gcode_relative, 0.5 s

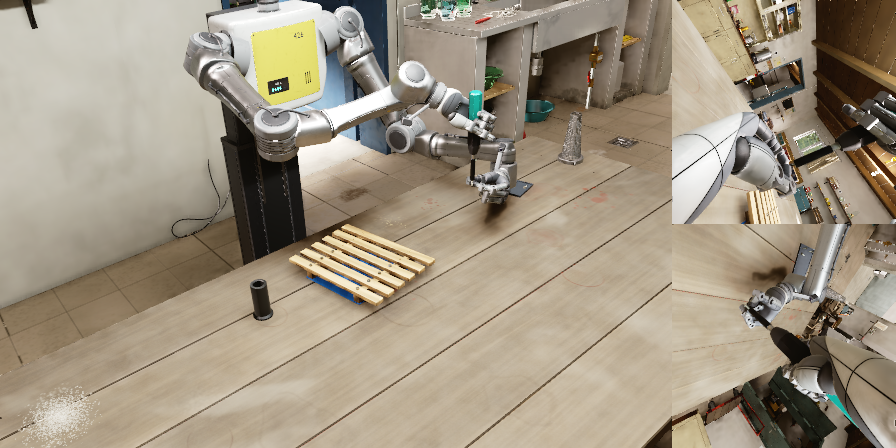R 753 152 328, 96 7 -26, -19 85 -49, 0, tips 25 83 120, 25 78 91, 6 49 78, -12 46 76. L 693 165 171, -19 -94 28, -98 21 3, 0, tips 18 -43 122, 19 -57 124, 7 -48 69, -11 -46 62. Base. Camera 1603 -912 876, -71 50 -50, 61 79 -7

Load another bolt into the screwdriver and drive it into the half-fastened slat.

T2 G91 G1 X-0.4 Y0.9 Z-0.9 A0.0 B0.0 C0.0 S5.3
T2 M100 (thumb) -1.1 7.3 0.0
T2 M100 (index) -1.2 -8.4 1.2
T2 M100 (middle) -1.0 0.1 8.7
T2 M100 (ring) 0.0 1.9 7.6
